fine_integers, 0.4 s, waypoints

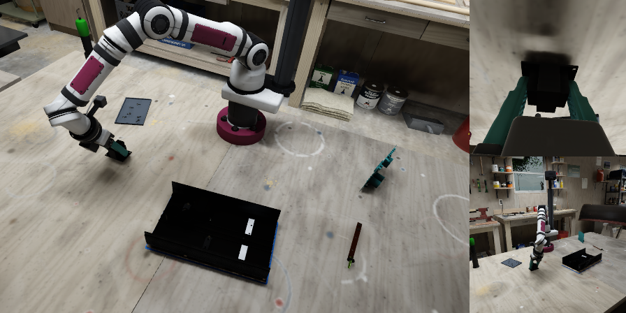R 297 -285 798, -47 0 -88, 0 -100 0, 42. Camera 760 214 1432, -67 -20 -72, -36 93 8
29651,-28514,79750,30477,-16,-7596,4196

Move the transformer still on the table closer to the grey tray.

29673,-28502,79542,30449,0,-7624,3394
